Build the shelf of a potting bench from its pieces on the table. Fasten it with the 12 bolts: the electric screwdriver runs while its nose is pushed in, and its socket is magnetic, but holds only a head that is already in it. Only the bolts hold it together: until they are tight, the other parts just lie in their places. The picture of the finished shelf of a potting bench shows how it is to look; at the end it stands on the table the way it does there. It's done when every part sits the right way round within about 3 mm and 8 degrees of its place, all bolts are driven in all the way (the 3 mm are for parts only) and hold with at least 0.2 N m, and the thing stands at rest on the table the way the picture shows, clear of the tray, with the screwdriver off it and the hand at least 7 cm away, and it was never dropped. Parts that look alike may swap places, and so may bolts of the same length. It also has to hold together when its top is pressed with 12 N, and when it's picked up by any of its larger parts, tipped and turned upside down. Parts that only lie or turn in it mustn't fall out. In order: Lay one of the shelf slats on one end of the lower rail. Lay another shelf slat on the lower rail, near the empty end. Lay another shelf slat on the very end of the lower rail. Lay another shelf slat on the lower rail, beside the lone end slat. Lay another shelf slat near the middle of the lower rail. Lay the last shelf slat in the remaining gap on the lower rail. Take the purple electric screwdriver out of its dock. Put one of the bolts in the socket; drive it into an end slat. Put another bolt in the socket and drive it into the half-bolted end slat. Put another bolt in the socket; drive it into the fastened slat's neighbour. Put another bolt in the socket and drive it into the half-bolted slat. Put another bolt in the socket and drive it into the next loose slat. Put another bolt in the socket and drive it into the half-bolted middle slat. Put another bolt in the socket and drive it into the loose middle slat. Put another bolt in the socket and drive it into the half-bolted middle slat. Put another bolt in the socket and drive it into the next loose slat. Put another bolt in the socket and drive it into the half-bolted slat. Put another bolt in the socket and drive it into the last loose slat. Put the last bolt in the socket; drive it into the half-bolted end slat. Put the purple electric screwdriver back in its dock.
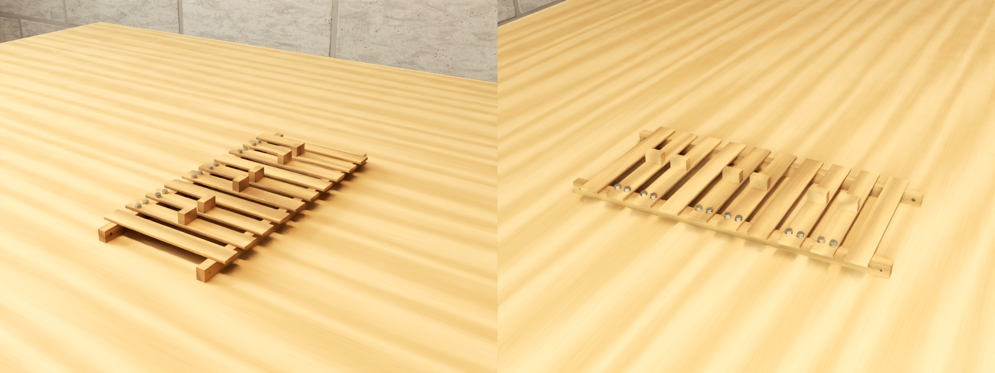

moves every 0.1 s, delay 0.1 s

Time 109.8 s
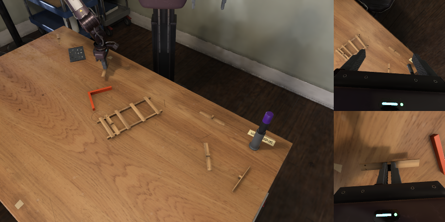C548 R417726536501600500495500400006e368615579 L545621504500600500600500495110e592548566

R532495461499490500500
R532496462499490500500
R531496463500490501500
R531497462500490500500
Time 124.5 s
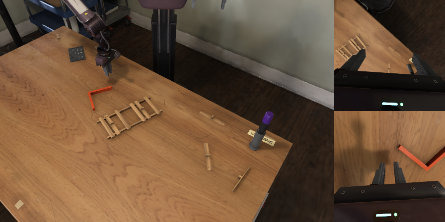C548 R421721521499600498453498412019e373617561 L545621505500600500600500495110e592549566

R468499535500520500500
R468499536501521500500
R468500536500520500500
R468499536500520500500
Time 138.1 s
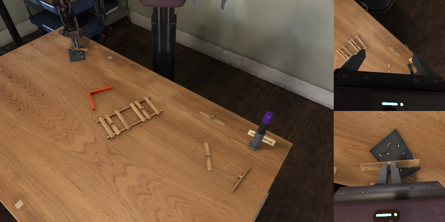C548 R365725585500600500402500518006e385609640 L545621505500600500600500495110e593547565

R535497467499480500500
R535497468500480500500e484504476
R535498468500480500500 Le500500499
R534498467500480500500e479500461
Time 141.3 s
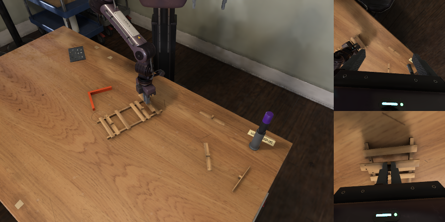C548 R478728470500600500556500417006e433617517 L546621505500600500600500495110e593548566

R499504500
hold
hold
hold
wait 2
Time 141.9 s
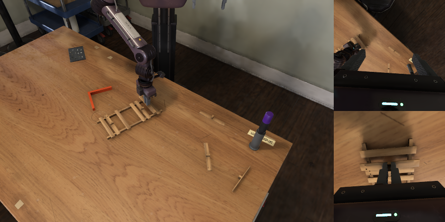C548 R478729470501600500556499417006e435619517 L545621505500600500600500495110e593548566

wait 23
R499500501
R499502501
R498504501500500501500
R498507501
R498508502
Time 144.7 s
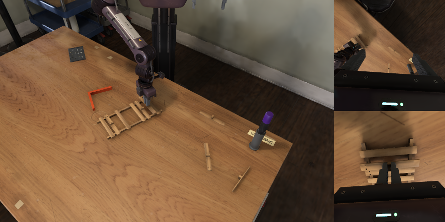C548 R477730470500600500556500417006e436620517 L545621505500600500600500495110e593548566

R499507502
R499506501
R499505501
R499503501
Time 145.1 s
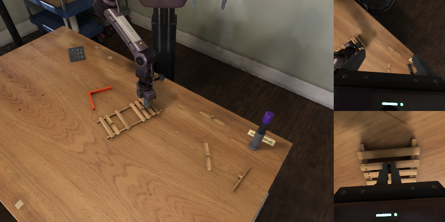C548 R477734470500600500556500417006e437622517 L545621505500600500600500495110e593548566

R499502501
hold
hold
R500500501500500500515
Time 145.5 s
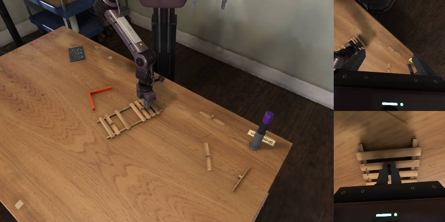C548 R477735470500600500556500417006e437623517 L545621505500600500600500495110e593548566

R500500501500500500513
hold
hold
hold
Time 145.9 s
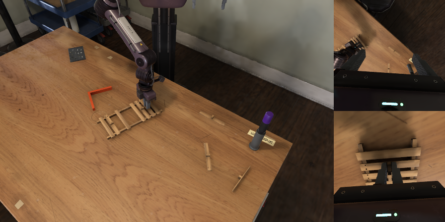C548 R477735470500600500556500417018e438623517 L545621505500600500600500495110e593548566

hold
hold
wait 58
R499497501
R499494501
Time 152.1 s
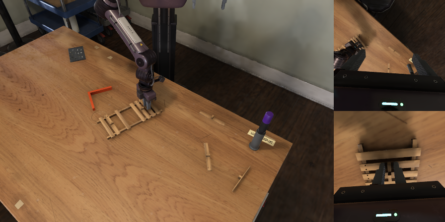C548 R477735470500600500556500417019e438623517 L545621505500600500600500495110e593548566

R499490501
R499487501
R499488501
R499490502
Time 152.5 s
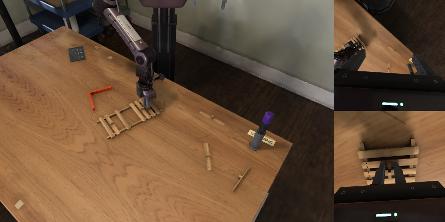C548 R477732470500600500556500417019e436620517 L545621505500600500600500495110e593548566

R499487502
R499482501
R499485501
R499491501
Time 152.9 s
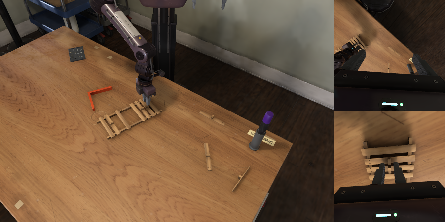C548 R477726470500600500556500417019e434617516 L545621505500600500600500495110e593548566

R499498502
R499502501
R499503501
hold
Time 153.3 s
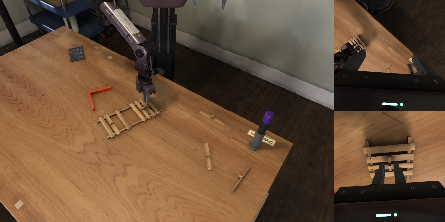C548 R477724470500600500556500417019e434616516 L545621505500600500600500495110e593548566

hold
hold
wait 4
B502502500
B508508500
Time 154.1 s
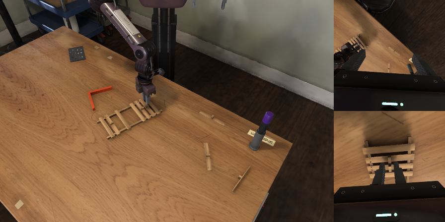C548 R477725470500600500556500417019e434616516 L545621505500600500600500495110e593548566

B515515500
B523523500
B529529501
B535535501
